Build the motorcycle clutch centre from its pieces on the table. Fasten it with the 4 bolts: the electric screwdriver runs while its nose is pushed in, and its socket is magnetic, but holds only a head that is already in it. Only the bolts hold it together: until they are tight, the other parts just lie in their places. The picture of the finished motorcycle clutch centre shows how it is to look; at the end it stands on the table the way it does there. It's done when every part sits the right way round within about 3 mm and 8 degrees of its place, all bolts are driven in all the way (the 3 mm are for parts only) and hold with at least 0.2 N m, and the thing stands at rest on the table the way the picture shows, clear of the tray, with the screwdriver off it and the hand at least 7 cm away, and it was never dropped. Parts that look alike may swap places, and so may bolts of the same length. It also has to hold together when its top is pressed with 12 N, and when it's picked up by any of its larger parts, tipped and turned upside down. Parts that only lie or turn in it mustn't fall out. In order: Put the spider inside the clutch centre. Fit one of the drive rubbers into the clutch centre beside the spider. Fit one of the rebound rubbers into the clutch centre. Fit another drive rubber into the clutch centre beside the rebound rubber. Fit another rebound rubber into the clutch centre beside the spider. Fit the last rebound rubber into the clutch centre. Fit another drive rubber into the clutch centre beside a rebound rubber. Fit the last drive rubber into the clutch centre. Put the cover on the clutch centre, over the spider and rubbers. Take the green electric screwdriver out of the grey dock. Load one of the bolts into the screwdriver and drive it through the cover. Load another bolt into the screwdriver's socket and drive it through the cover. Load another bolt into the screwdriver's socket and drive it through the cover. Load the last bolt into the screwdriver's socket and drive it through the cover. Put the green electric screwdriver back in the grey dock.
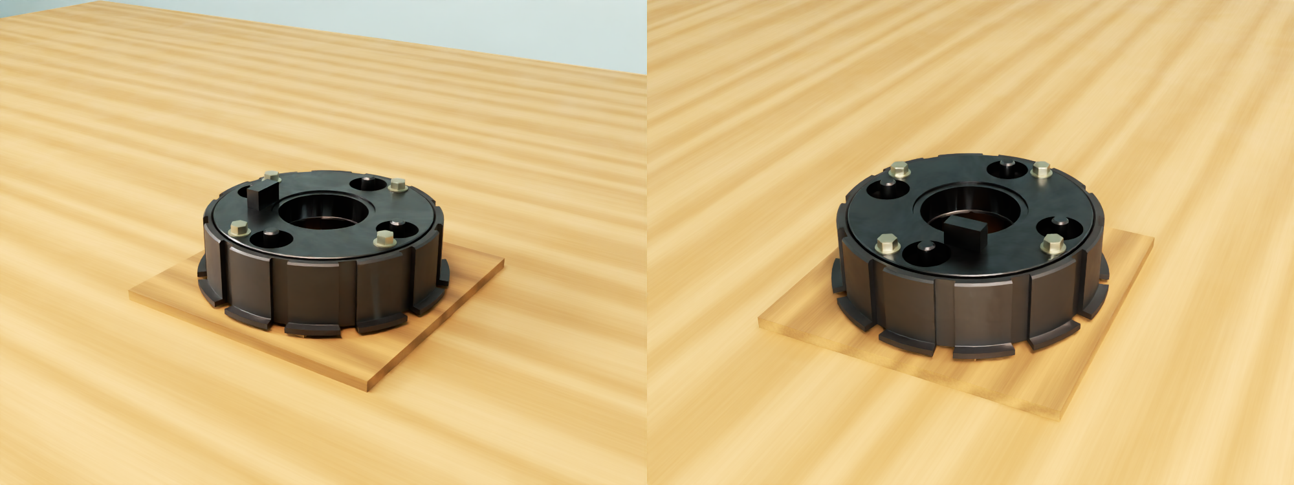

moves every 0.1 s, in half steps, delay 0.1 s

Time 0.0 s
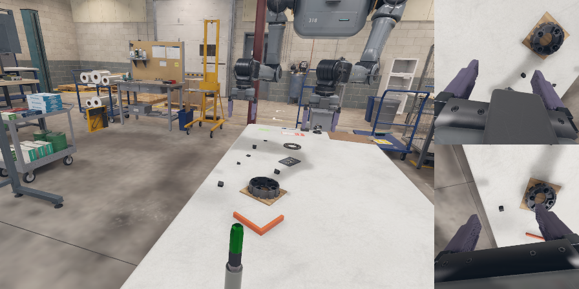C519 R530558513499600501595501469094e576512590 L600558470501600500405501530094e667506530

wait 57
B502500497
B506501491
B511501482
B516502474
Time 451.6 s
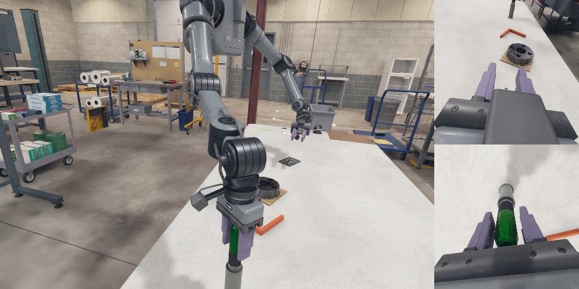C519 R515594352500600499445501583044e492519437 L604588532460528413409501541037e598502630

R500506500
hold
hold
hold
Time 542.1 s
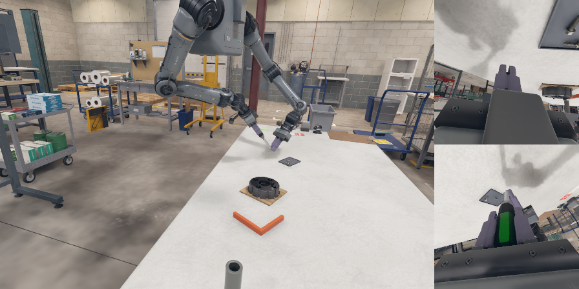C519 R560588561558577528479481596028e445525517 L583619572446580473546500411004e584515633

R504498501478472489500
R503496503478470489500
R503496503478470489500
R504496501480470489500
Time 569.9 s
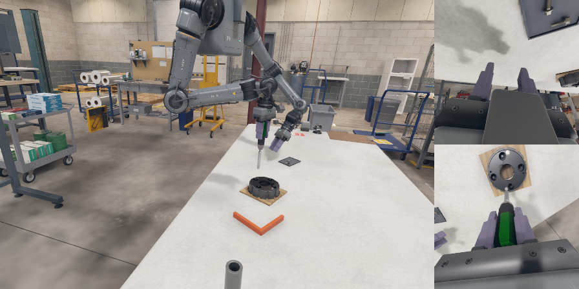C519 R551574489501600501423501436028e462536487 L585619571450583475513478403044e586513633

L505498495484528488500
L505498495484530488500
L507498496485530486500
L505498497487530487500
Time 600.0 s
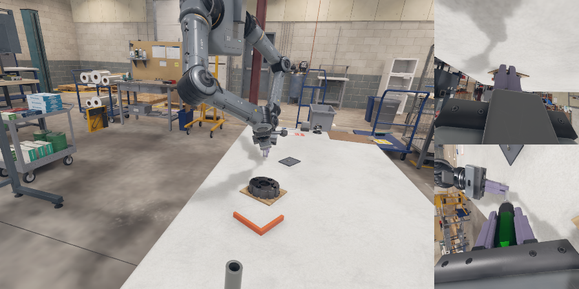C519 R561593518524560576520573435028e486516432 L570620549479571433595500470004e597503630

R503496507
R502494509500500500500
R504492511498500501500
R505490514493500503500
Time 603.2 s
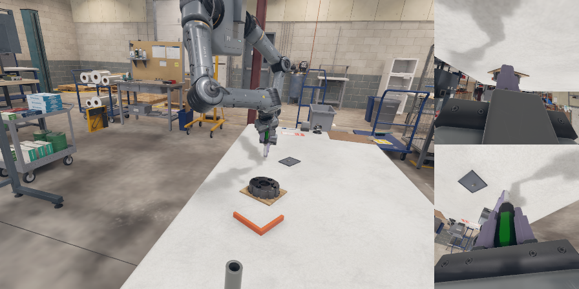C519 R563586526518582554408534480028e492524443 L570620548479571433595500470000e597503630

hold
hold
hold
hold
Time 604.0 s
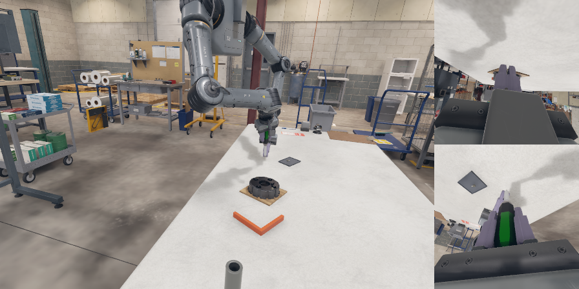C519 R563586526518582554408533481028e492524443 L570619548479571433595500470003e597503631

hold
L500502500500500500515
hold
hold
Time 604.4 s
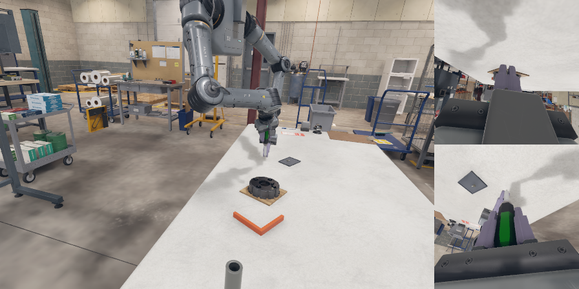C519 R563586526518582554408533481028e492525443 L570619548479571433595500470003e597503631

hold
hold
hold
hold
hold
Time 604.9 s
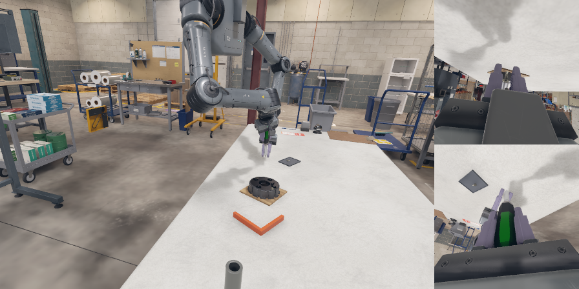C519 R563586526519582554408534481028e492525443 L570620548479571433595500470018e597503630

hold
R499496498
R497490495
R496486491
R496484489
R497482487
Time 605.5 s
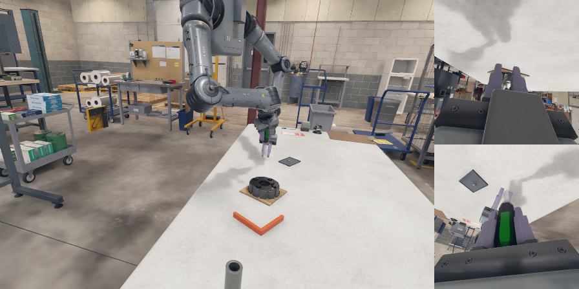C519 R562584525519582554408534481028e491524442 L570620548479571433595500470018e597503630

R498482489
R500488492
R499492496
hold
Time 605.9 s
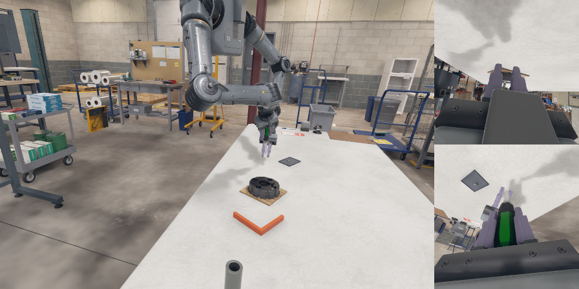C519 R562581523519582554408534481028e491522440 L570620548479571433595500470018e597503630

hold
hold
hold
hold
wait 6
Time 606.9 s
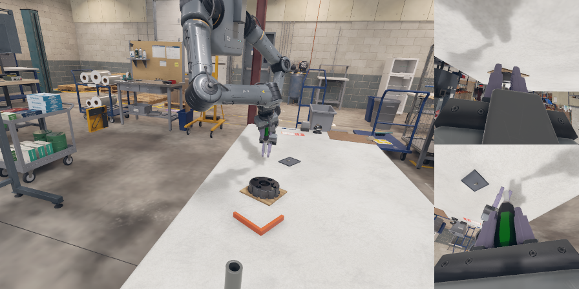C519 R562581523519582554408534481028e491522440 L570620548479571433595500470018e597503630

hold
hold
hold
hold
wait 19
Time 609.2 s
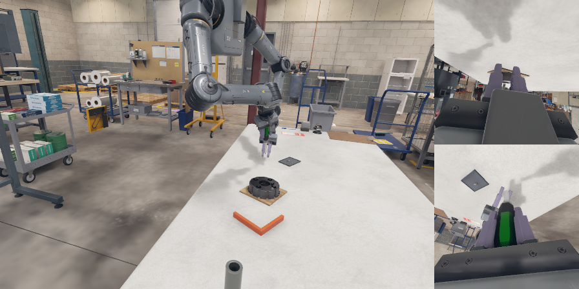C519 R562581523519582554408534481028e491522440 L570620548479571433595500470018e597503630

R500496498
R500490492500500502500
R502480484497500503500
R506468473493498503500
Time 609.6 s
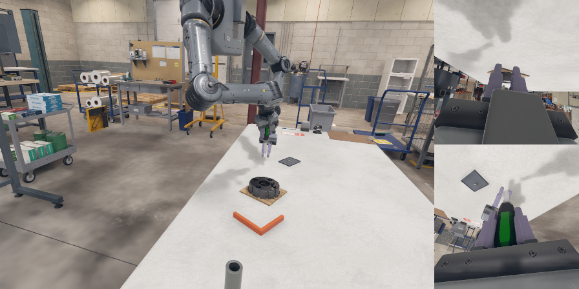C519 R562579521518583553407533481028e492521439 L570620548479571433595500470018e597503630

R512456460491498504500
R515446446488498507500e553452459
R518446434485498511500e569426442
R520452427483498512500e569412442
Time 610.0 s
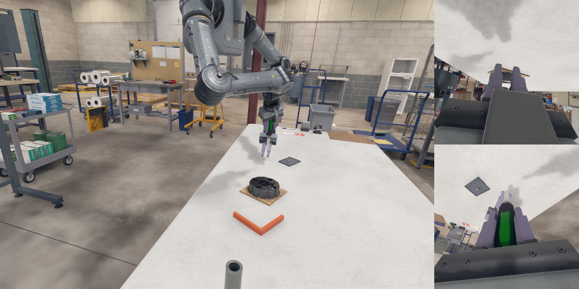C519 R565568510513588546406526477028e502511430 L570620548479571433595500470018e597503630

R519464420483498512500e563408449
R520478414480498514500e555410458
R519494412478498513500e549418468
R518512416481498512500e540432481
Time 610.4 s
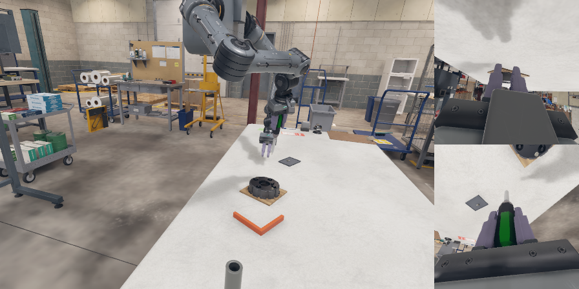C519 R569563492503595532405512472028e515492421 L570620548479571433595500470018e597503630

R514526425483500510500e533446489
R510532441486500509500e530456497
R508534457488498505500e527468500
R503534472493498503500e518482502
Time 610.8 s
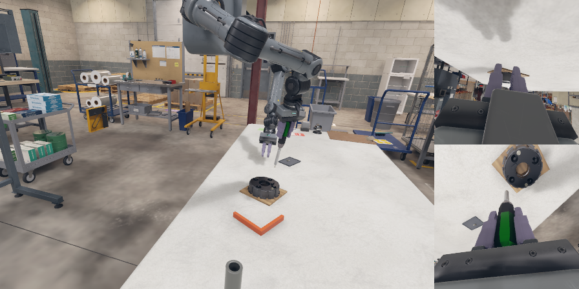C519 R571570479496598522404502470028e521483420 L570620548479571433595500470018e597503630

R500530484498500501500
R499526494
R498524500
R498518501
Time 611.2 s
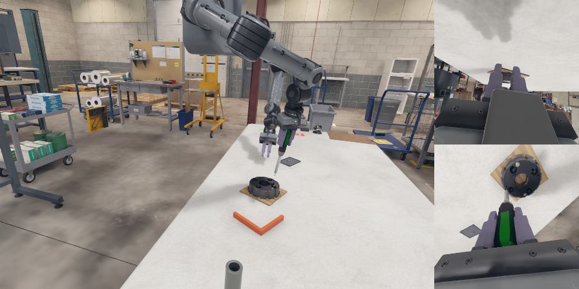C519 R571576477495598520404501470028e522483420 L570620548479571433595500470018e597503630

R500512500
R500508498
hold
R500500500
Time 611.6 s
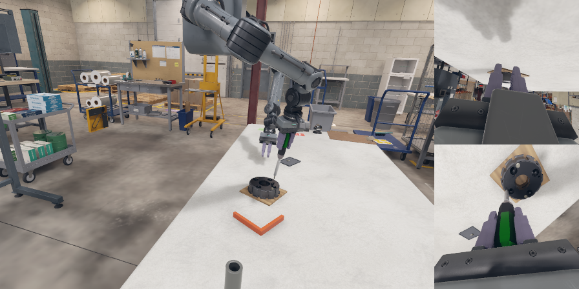C519 R571579477495598520405501470028e522485421 L570620548479571433595500470018e597503630

hold
hold
hold
hold
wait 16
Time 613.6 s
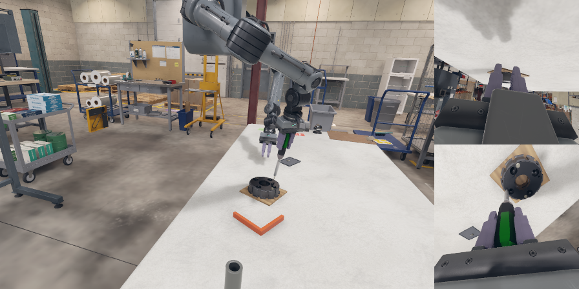C519 R571579477495598520404502470028e522485421 L570620548479571433595500470018e597503630

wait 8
R500500500
R500502500
R500504500
R500506498
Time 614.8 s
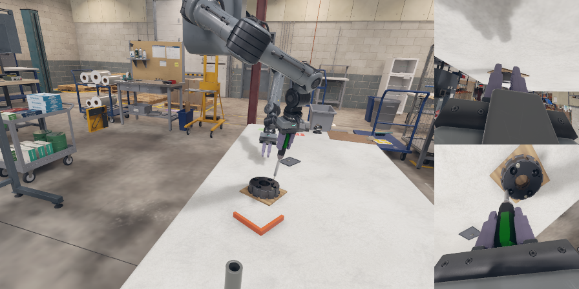C519 R571580477495598520404501470028e522485421 L570620548479571433595500470018e597503630

R499508498
R498506500
R500504500
R500504498
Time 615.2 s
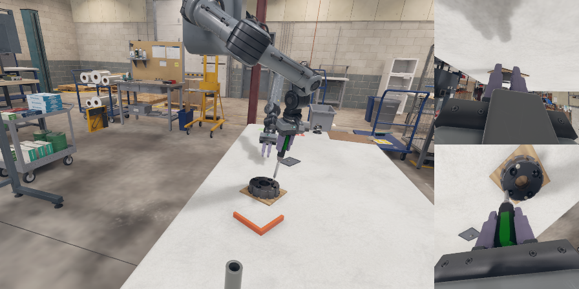C519 R571582477495598520404502470028e521486422 L570620548479571433595500470018e597503630

R500504498
R500506498
R501508496
R501506496
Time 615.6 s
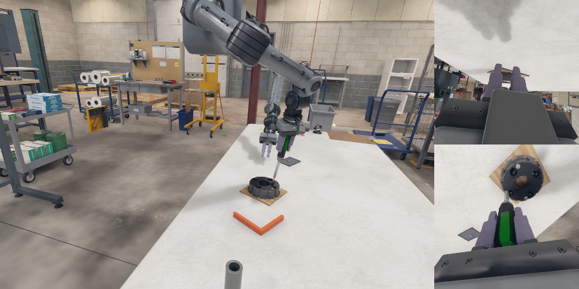C519 R571582476495598521405501470028e521486422 L570620548479571433595500470018e597503630

R501506494
R501506494
R500502498498500500500
R501500496496500499500
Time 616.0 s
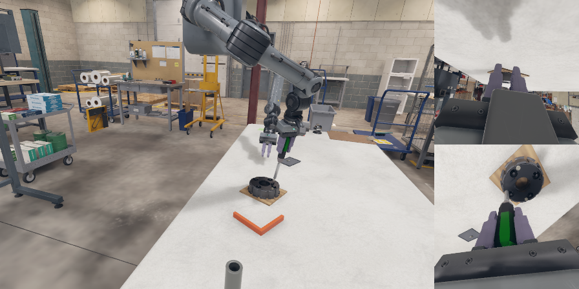C519 R571583476495598521405501470028e521486422 L570620548479571433595500470018e597503630

R500500500492500498500 L500500498
R498500508489500495500
R497500512487500495500
R497500514487500495500
